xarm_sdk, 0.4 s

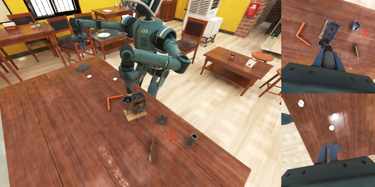R 469 -341 276, 0 0 -100, 100 -1 0, 9. L 485 324 284, 1 0 -100, 0 100 0, 30. Base. Camera 806 777 766, -48 -53 -70, -74 67 1
right.set_servo_cartesian([469.5, -340.8, 276.0, -180.0, -0.3, 89.7])
right.set_gripper_position(70)
left.set_servo_cartesian([485.5, 323.9, 284.1, 179.8, 0.3, 179.9])
left.set_gripper_position(234)
base.move(0.0, 0.0, 0.0)

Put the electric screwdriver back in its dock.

right.set_servo_cartesian([469.1, -341.0, 275.7, -180.0, -0.3, 89.7])
right.set_gripper_position(73)
left.set_servo_cartesian([482.8, 330.4, 335.8, 180.0, 0.3, 181.0])
left.set_gripper_position(1)
